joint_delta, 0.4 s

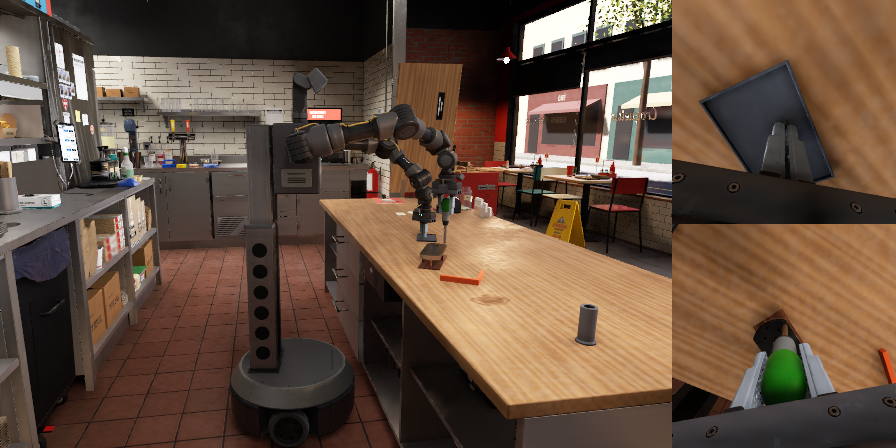R joints 106 0 -129 62 -59 31 -73, 645 -93 957, 3 3 -100, 76 -65 0, 35. L joints 92 13 -144 63 -40 23 -168, 629 260 775, 0 0 -100, -67 75 0, 2. Torso joints 736. Base. Camera 177 -1950 1272, 1 98 -19, 100 -1 0

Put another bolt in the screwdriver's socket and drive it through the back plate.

R506501502503497503500465 L506504501510498496502498 B500500500
